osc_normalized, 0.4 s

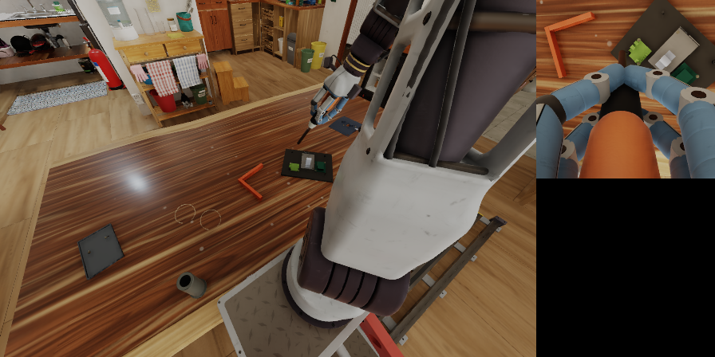R 629 -280 1030, 29 21 -93, -1 -97 -22, 0, tips 20 -6 145, 18 5 146, -18 4 145, -18 -9 146. Base. Head -34 50. Camera 289 147 1339, 53 -36 -77, -56 -83 0

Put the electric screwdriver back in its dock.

[-0.095, 0.504, 0.018, -0.006, 0.114, 0.361, 1.00, 0.000, 0.000, 0.000, 0.000, 0.000, 0.000, 0.000, 0.000, 0.000, 0.000, 0.000, 0.000, 0.000, 0.000, 0.000, 0.000, 0.000]
